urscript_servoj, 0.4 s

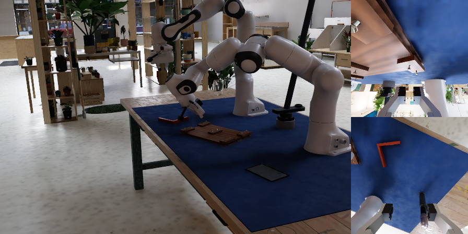R joints -7 -2 -18 124 5 63 -49, 530 -558 300, -5 13 -99, 38 -92 -13, 54. L joints 24 58 32 76 0 76 -130, 440 -171 78, -60 0 -80, 1 -100 0, 12. Camera 1181 1678 610, -30 -92 -26, -95 32 -3
servoj([-0.1180, -0.0264, -0.3072, 2.1681, 0.0956, 1.1007, -0.8632]) # right
rq_move(82) # right
servoj([0.4257, 1.0170, 0.5655, 1.3297, -0.0053, 1.3255, -2.2758]) # left
rq_move(216) # left

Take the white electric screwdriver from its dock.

servoj([-0.2162, -0.0291, -0.4195, 2.2238, 0.1687, 1.1150, -1.4994]) # right
rq_move(70) # right
servoj([0.4199, 0.9929, 0.5745, 1.3322, 0.0011, 1.3495, -2.2674]) # left
